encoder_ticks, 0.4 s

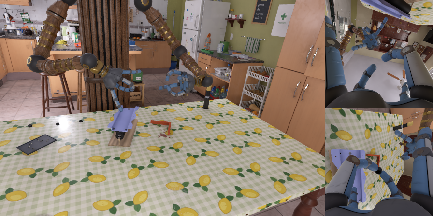R joints 72 31 -105 117 68 -69 13, 493 50 986, 0 78 -63, 86 32 39, 14, tips 0 -17 163, 133 0 168, 0 17 163, -132 0 168. L joints 86 42 -98 82 134 -85 -131, 548 249 1031, 1 -100 0, 50 0 -87, 28, tips 0 24 163, 144 0 159, 0 -24 163, -143 0 160. Torso joints 498. Base. Camera 1577 -232 1394, -83 37 -42, 38 92 6
2869,2406,850,3380,2819,1267,2190,14,0,-17,163,133,0,168,0,17,163,-132,0,168,3023,2530,937,2984,3571,1079,558,28,0,24,163,144,0,159,0,-24,163,-143,0,160,498,0,0,2048

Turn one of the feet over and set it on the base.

2774,2450,849,3427,2656,1152,2354,0,0,-16,162,138,0,165,0,14,161,-131,0,169,3022,2530,938,2984,3571,1079,559,28,0,24,163,147,0,157,0,-23,163,-147,0,156,498,0,0,2048
